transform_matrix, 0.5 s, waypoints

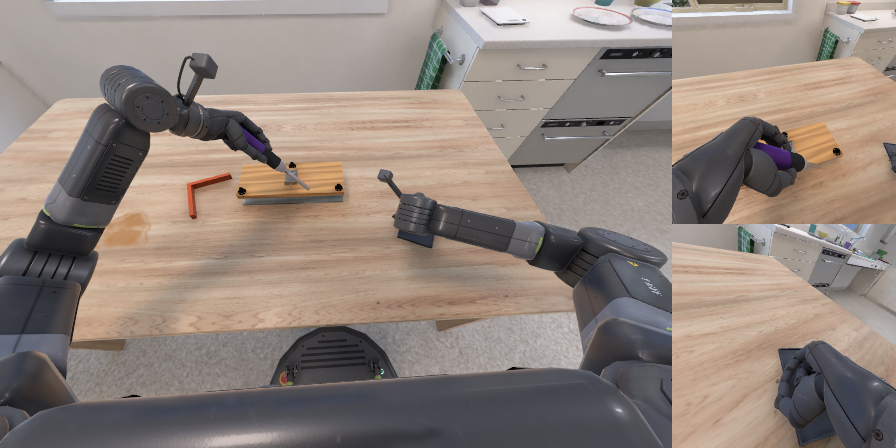R 474 -218 12, 27 18 -95, 56 -83 0, 0, tips 18 39 106, 19 51 108, 7 44 66, -10 41 59, -21 41 54. L 526 134 206, -13 -56 -82, -99 -1 17, 23, tips 15 -28 124, 23 -66 125, 6 -66 124, -10 -43 56, -22 -41 51. Base. Head -3 53. Camera 109 -5 555, 53 -4 -85, -6 -100 1
right matrix: 0.781 0.564 0.269 0.474 0.533 -0.826 0.182 -0.218 0.325 0.001 -0.946 0.012; gripper: 0.000; thumb: 0.018 0.039 0.106; index: 0.019 0.051 0.108; middle: 0.007 0.044 0.066; ring: -0.010 0.041 0.059; little: -0.021 0.041 0.054
left matrix: 0.103 -0.986 -0.131 0.526 -0.827 -0.012 -0.562 0.134 0.552 0.166 -0.817 0.206; gripper: 0.023; thumb: 0.015 -0.028 0.124; index: 0.023 -0.066 0.125; middle: 0.006 -0.066 0.124; ring: -0.010 -0.043 0.056; little: -0.022 -0.041 0.051
base: 0.000 0.000 0.000
head: -0.059 0.922

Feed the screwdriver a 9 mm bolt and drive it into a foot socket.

right matrix: 0.438 0.884 0.164 0.458 0.827 -0.468 0.313 -0.138 0.353 -0.002 -0.935 0.011; gripper: 0.001; thumb: 0.018 0.041 0.105; index: 0.019 0.049 0.106; little: -0.021 0.041 0.053
left matrix: 0.252 -0.954 -0.165 0.470 -0.551 -0.002 -0.834 0.110 0.795 0.301 -0.526 0.128; gripper: 0.008; thumb: 0.017 -0.049 0.117; index: 0.021 -0.055 0.121; middle: 0.006 -0.057 0.121; ring: -0.010 -0.042 0.056; little: -0.021 -0.041 0.051
